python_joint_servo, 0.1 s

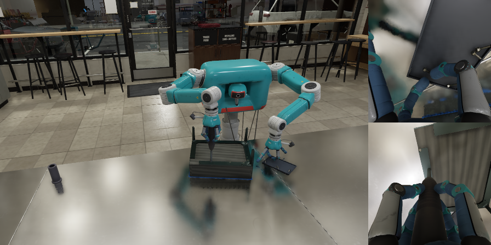R joints 76 55 -53 82 87 -101 -69, 537 -285 219, 1 2 -100, -36 93 2, 25, tips 0 -19 122, 18 0 122, 0 19 122, -19 0 122. L joints 83 28 -93 82 -92 68 84, 473 76 12, 0 0 -100, 97 23 0, 8, tips 0 11 111, 96 0 108, 0 -10 111, -92 0 112. Torso joints 402. Base. Camera 1484 -544 793, -89 12 -45, 15 99 -3
right.servo_j([1.329, 0.959, -0.932, 1.435, 1.521, -1.771, -1.205])
right.gripper.move(0.025)
right.move_thumb(0.000, -0.019, 0.122)
right.move_index(0.018, 0.000, 0.122)
right.move_middle(0.000, 0.019, 0.122)
right.move_ring(-0.019, 0.000, 0.122)
left.servo_j([1.453, 0.489, -1.624, 1.424, -1.614, 1.182, 1.466])
left.gripper.move(0.008)
left.move_thumb(0.000, 0.011, 0.111)
left.move_index(0.096, 0.000, 0.108)
left.move_middle(0.000, -0.010, 0.111)
left.move_ring(-0.092, 0.000, 0.112)
torso.move(0.402)
base.move(0.000, 0.000, 0.000)

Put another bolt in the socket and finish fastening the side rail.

right.servo_j([1.318, 0.955, -0.938, 1.431, 1.518, -1.762, -1.210])
right.gripper.move(0.010)
right.move_thumb(0.001, 0.005, 0.107)
right.move_index(-0.016, 0.006, 0.097)
right.move_middle(0.001, -0.017, 0.096)
right.move_ring(0.014, 0.006, 0.099)
left.servo_j([1.434, 0.475, -1.631, 1.401, -1.624, 1.169, 1.466])
left.gripper.move(0.007)
left.move_index(0.097, 0.000, 0.108)
left.move_middle(0.000, -0.011, 0.111)
left.move_ring(-0.096, 0.000, 0.108)
